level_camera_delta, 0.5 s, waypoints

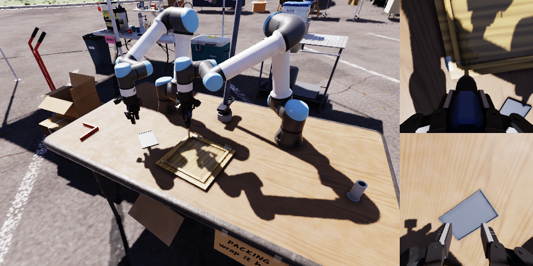R -375 622 978, 0 100 0, 20 0 98, 41. L -83 595 956, 1 100 0, -68 1 -73, 33. Camera 773, -2 60 80, 100 3 0

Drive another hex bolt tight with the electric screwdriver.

R500500500500500501500 L501505499501499501467
